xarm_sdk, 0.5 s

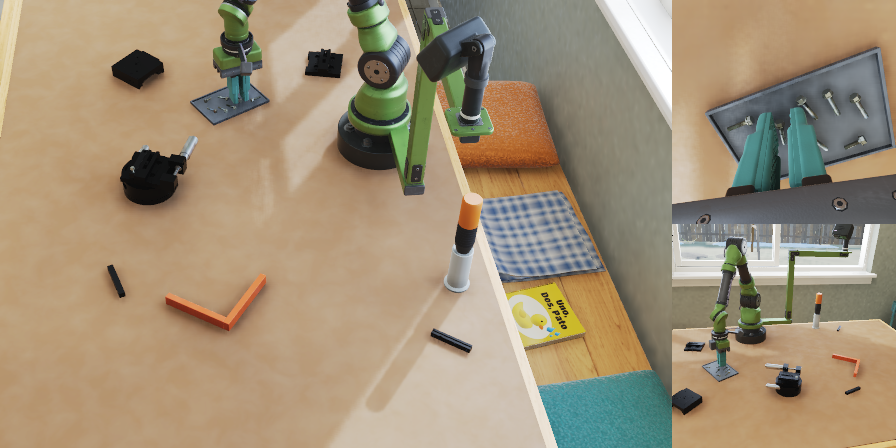R 283 -160 28, 0 -1 -100, 94 33 -1, 13. Camera 364 1585 1354, -13 -70 -70, -99 14 4
arm.set_servo_cartesian([283.0, -159.6, 28.2, -179.7, 0.2, 109.2])
arm.set_gripper_position(120)

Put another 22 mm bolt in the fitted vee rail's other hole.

arm.set_servo_cartesian([279.2, -160.2, 15.7, -179.7, 0.2, 109.2])
